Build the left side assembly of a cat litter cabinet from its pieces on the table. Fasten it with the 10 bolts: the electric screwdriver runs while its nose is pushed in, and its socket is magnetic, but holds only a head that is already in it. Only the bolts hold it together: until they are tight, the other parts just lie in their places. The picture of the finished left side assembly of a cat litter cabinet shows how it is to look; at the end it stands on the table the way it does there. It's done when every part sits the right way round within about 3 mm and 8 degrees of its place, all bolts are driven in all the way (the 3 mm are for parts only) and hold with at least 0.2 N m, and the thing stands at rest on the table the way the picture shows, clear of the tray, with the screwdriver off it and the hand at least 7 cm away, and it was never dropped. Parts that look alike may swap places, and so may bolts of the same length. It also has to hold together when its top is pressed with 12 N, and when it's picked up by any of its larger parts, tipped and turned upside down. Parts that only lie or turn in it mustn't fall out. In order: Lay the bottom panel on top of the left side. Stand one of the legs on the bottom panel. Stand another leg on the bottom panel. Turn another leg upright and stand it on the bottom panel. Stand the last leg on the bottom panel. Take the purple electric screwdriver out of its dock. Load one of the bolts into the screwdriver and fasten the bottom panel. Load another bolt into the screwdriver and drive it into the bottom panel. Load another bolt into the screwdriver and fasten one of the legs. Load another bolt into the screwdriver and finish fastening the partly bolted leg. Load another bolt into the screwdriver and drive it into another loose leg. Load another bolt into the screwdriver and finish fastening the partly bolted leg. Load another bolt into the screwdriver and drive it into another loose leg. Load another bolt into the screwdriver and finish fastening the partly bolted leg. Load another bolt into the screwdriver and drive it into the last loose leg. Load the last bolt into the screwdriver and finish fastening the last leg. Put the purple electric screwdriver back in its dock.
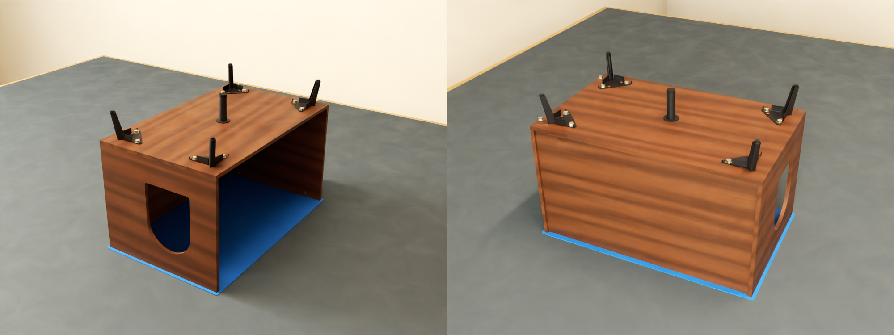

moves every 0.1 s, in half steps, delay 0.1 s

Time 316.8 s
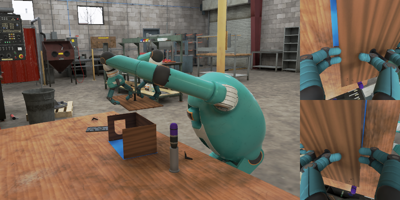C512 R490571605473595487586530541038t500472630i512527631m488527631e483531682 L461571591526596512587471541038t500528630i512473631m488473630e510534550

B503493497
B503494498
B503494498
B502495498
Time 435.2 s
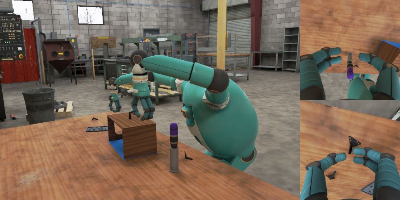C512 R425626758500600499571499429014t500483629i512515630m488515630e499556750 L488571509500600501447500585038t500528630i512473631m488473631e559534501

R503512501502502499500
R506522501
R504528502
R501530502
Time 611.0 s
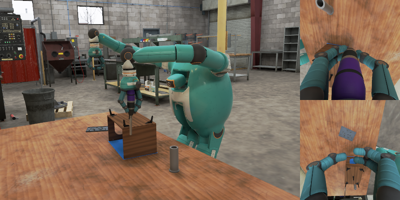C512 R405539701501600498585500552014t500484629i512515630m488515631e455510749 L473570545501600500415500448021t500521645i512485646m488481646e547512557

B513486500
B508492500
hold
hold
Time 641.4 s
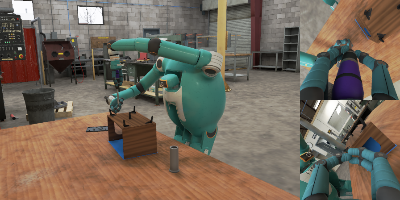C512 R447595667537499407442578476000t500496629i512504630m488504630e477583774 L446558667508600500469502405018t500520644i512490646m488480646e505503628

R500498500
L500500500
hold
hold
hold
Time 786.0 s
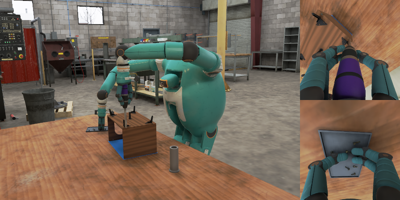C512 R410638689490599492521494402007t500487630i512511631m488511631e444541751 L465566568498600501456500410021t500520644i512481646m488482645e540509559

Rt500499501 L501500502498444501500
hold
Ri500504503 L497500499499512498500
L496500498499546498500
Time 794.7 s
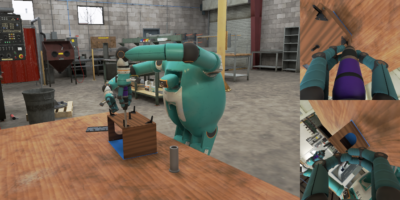C512 R436601674528545415533579552000t500495628i512504630m488503630e462551780 L465569568497600500469500405021t500519644i512480646m488482645e541510558

R525486484443468563500
R527488483443474563500t500503498
R527488483443480563500
R525488484444484560500
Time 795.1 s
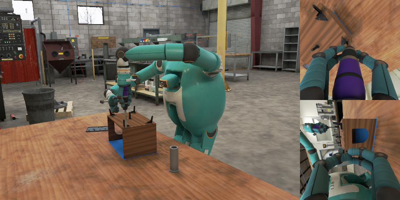C512 R442598670534522408483597516000t500495629i512504630m488503630e469568779 L465569568497600500469500405021t500519644i512480646m488482645e541510558

R521488484451490553500
R516492487463494538500 L499514498
R509496492478498524500
L501512497
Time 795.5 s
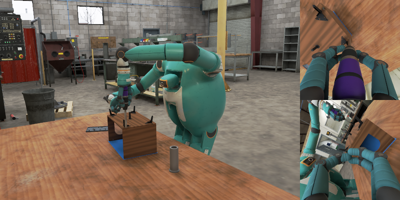C512 R447594668537502407447583481000t500495629i512504630m488503630e477583774 L465569568497600500469500405021t500519644i512480646m488482645e541510558

hold
R499500498500498500500
hold
hold
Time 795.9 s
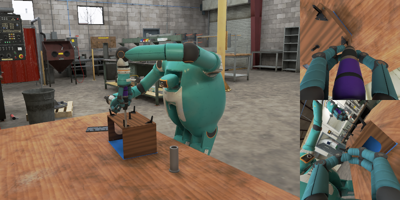C512 R447594667537500407444579477000t500495629i512504630m488503630e478584774 L465569568497600501469500405021t500519644i512480646m488482645e541510558

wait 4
L499508498
L499496498
L499484498
L501472497i500526489
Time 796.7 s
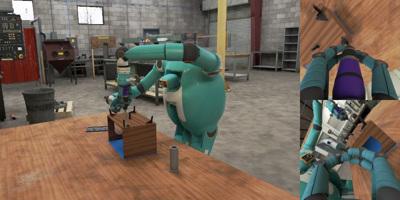C512 R447594667538500407444579477000t500495629i512504630m488503630e477584773 L465568568498600501469500405021t500519644i512480646m488482645e541510558

L501450497
L500430500
L498434508
L495450522
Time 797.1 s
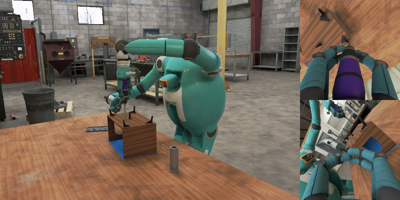C512 R447594667538500407444579477000t500495629i512504630m488503630e477584773 L465558567497600500469499405021t500520644i512481646m488482645e541506559

L491472544
L483490573
L477502593
L477504603
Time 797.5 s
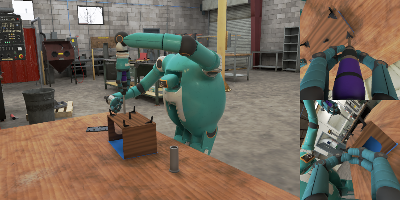C512 R447594667538500407444579477000t500495629i512504630m488503630e477584773 L463551576497600500469499405021t500520644i512481646m488482645e538502563

L479502607
L479498607
L477498608e456486553
Re498494504 L477498608
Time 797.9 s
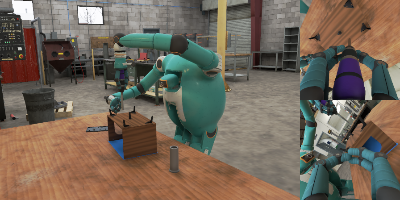C512 R447594667538500407444579477000t500495629i512504630m488503630e477584773 L459552599498600500469499405021t500520644i512481646m488482645e529501571

L479496607
L480500606
L479498607500500500500
L479500607
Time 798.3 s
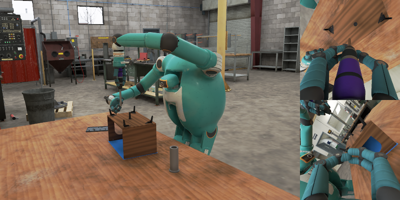C512 R447594667538500407444580477000t500495629i512504630m488503630e477583774 L454551622498600500469499405021t500520644i512481646m488482645e519498584

L478500605
L475500605
L474498603
L477498601
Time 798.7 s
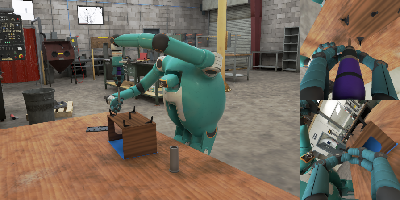C512 R447594667538500407444579477000t500495629i512504630m488503630e477583774 L449552645498600500469499405021t500520644i512481646m488482645e511499602

L482500593
L484506575
L488516551
L495526525
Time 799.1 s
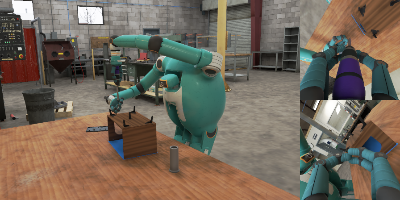C512 R447594667538500407444579477000t500495629i512504630m488503630e477583774 L444552664498600500469499405021t500520644i512481646m488482645e506501621

L498526508
L500514500
hold
hold
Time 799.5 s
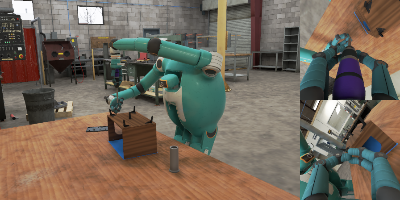C512 R447594667538500407444580477000t500495629i512504630m488503630e477583774 L444557668498600500469499405021t500520644i512481646m488482645e505503624

hold
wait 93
L502500499
L506502498
L509504496
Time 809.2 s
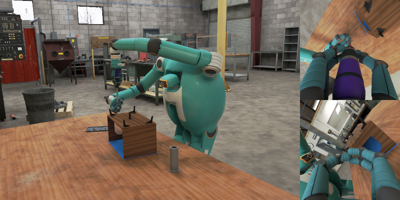C512 R447594667538500407444580477000t500495629i512504630m488503630e477583774 L444557668498600500469499405021t500520644i512481646m488482645e505503623

L508506497
R500498500 L504506499
L503504501i500525489
hold
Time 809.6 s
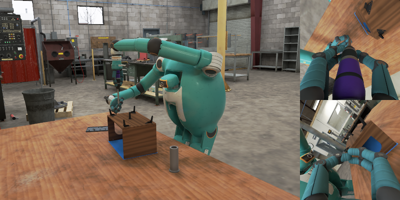C512 R447594667538500407444580477000t500495629i512504630m488503630e477583774 L445559667498600500469499405021t500520644i512481646m488482645e505503621

hold
L500498500
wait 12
L500500500
L500502500
L500502500
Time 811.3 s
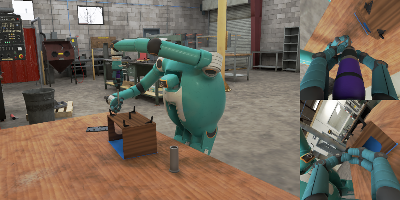C512 R447594667538500407444580477000t500495629i512504630m488503630e477583774 L445559667498600500469499405021t500520644i512481646m488482645e505503621

L502502499500502500500m500520492
L502500499500520500500
L500500500500542500500
L501498502500552500500
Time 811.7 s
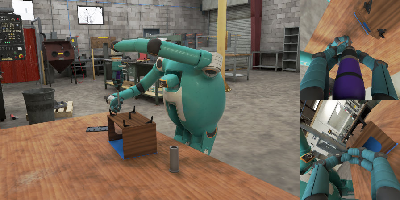C512 R447594667538500407444580477000t500495628i512503630m488503630e477583774 L445560667498600500463499407021t500520644i512481646m488482646e505504620

L501498502500554500500
L500498500500554500500
L500498500499554498500
L500498500499556498500
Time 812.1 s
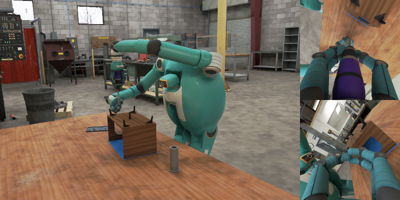C512 R447594667538500407444580477000t500495628i512503630m488503630e477583774 L445560667498600501430499429021t500519644i512481646m488482646e505505620

L500498500500556500500
L503498501500554500500
L504498502500554500500
L502498503500554500500
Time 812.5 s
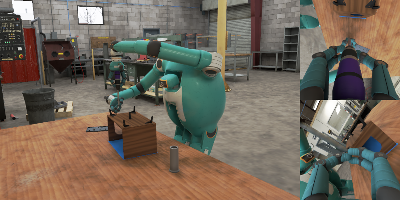C512 R447594667538500407444580477000t500495628i512503630m488503630e477583774 L445560668498600502407499462021t500520644i512481646m488482646e504506620

L499500503499554498500t500470484
L498500501499554498500
L500498500502554499500
L501498497502556499500
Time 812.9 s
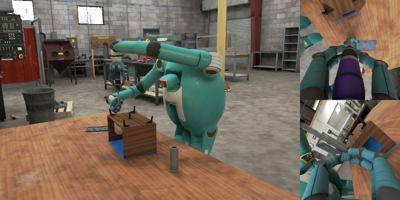C512 R447594667538500407444580477000t500495628i512503630m488503630e477583774 L445560668499600501400499502021t500519644i512481646m488482646e504508621

R502500499 L502498499500554500500
L503498501500554500500
L501500502500552500500
L500500500500534500500
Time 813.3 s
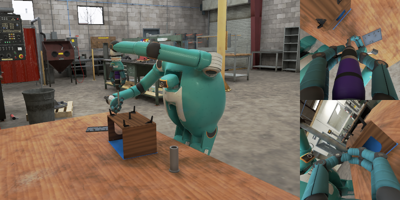C512 R447594667538500407444579477000t500495628i512503630m488503630e477583774 L446560668500600502409499541021t500519644i512481646m488482646e504509620

hold
L502498499
L502496499500500500500
L500494500
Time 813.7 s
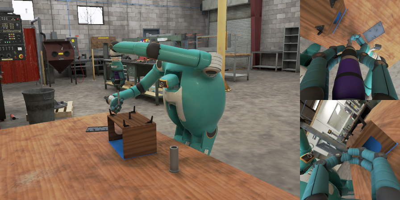C512 R447594667538500407444580477000t500495628i512504630m488503630e477583774 L446560668501600502416499555021t500519644i512481646m488482646e504509620

L500492500
hold
hold
hold
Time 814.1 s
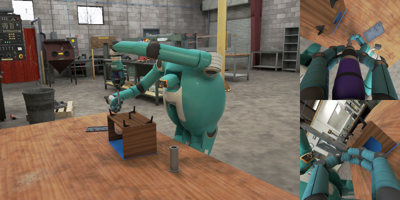C512 R447594667538500407444579477000t500495628i512503630m488503630e477583774 L446560668501600502416500555021t500519644i512481646m488482646e504509621

hold
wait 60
Rt500501499i500499499m500499499
Rt500497500i500503500m500503500
Rt500493501i500507501m500507501
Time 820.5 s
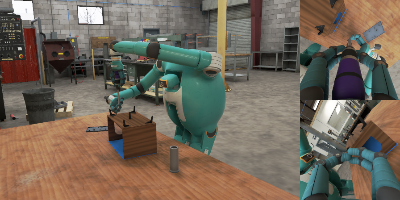C512 R447594667538500407444579477000t500495628i512503630m488503630e477583774 L446560668501600502416499555021t500519644i512481646m488482646e504509621

Rt500493501i500508500m500507500
hold
Ri500503500m500503500
hold
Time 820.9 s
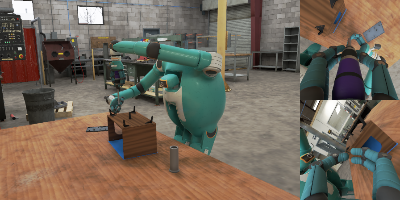C512 R447594667538500407444580477005t500488629i512511630m488510630e477583774 L446559668501600502416499555021t500519644i512481646m488482646e504508621

hold
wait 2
L500490500
L498478501
L498468501
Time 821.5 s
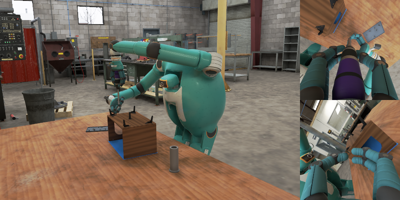C512 R447594667538500407444580477007t500488629i512511630m488511630e477583774 L446559668501600502416500555021t500519644i512481646m488482646e504508621

L498464501
L502470492500496500500
L505480478500488500500
R495500510 L510492460500480500500
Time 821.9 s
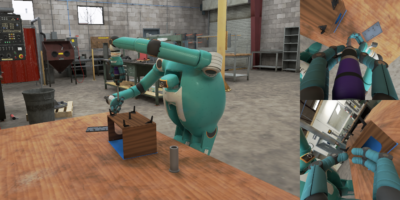C512 R447594667538500407444579477007t500488629i512511630m488511630e477583774 L445552667501600502416499554021t500519644i512481646m488482646e505505622

R489500526501500502500 L515496445500470500500
R475504542509500511500 L516496437500464500500
R463510550521498522500 L517496434500464500500
R455522544536494536500 L517498434502464499500
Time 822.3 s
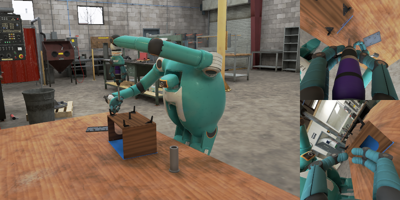C512 R444595672538504407441578479007t500488629i512511630m488511630e477581776 L448551657500600502407499536021t500519644i512481646m488482646e507503610

R446530528550490551500 L519498433502462499500
R442536516559484557500 L517498434499462498500
R438536514561480558500 L516496437499464498500
R439536516563476557500 L516498437500464500500
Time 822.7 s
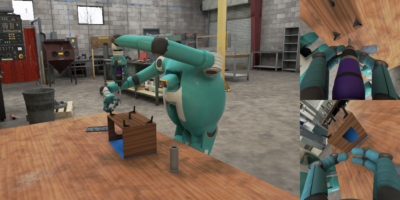C512 R433602679536546419419558497007t500488629i512511630m488511630e467566778 L452551643499600502400499509021t500519644i512481646m488482646e511502596

R442538514564472554500 L516498437500464500500
R441540512565468548500 L516498437499462498500
R441544512567466545500 L519498438499462498500
R446550509563468538500 L516498437500464500500
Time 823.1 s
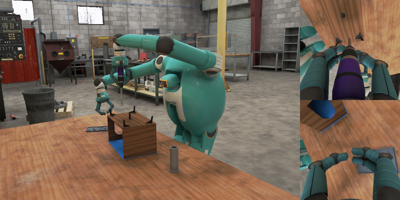C512 R420611683522587457403523497007t500488629i512511630m488511630e454554767 L455551629499600502402499481021t500519644i512481646m488482646e517502586

R457556507556472531500 L515498435500464500500
R472562504542478520500 L515498435500464500500
R484566501525486513500 L515498435500464500500
R493562500510494505500 L515498435500462500500
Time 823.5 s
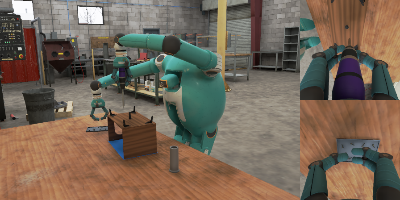C512 R410623686505600498402505482007t500488629i512511630m488511630e446555750 L459551615498600502411499455021t500519644i512481646m488482646e524501576

R498552501504498502500 L515500435499462498500
R501532502 L517500434499464498500
R502514499 L517498431500464500500m500521491
L517496434500464500500
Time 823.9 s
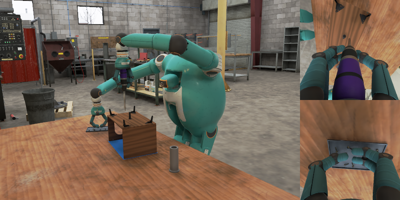C512 R409634686503600504402504479007t500488629i512511630m488511630e447559746 L462552601499600501426500432021t500519644i512481646m488482646e530501569

L515498435500462500500
L515500438500462500500
L516498437500464500500
L517500441500468500500
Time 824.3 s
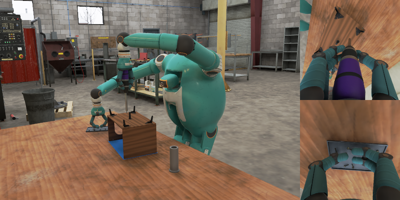C512 R409634686503600503402503479007t500488629i512511630m488511630e447559746 L465551587498600501448500415021t500519644i512481646m488482646e537502563

L514502448500472500500
L507518467500480500500
L503536486499490498500
L501546497499496498500
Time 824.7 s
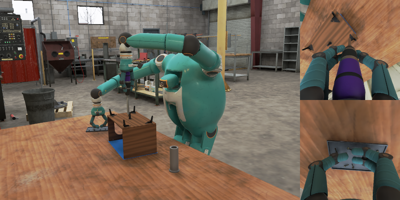C512 R409634686503600503402503479007t500488629i512511630m488511630e447559746 L468553576498600501467500406021t500519644i512481646m488482646e542503560

L500540500
L501524502
L501508502
hold
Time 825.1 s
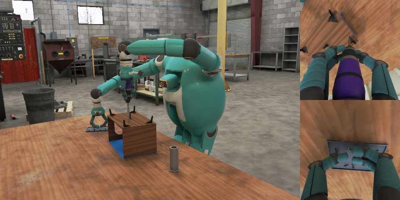C512 R409634686503600503402503479007t500488629i512511630m488511630e447559746 L468562576498600500469500405021t500519644i512481646m488482646e542506558

hold
hold
hold
hold
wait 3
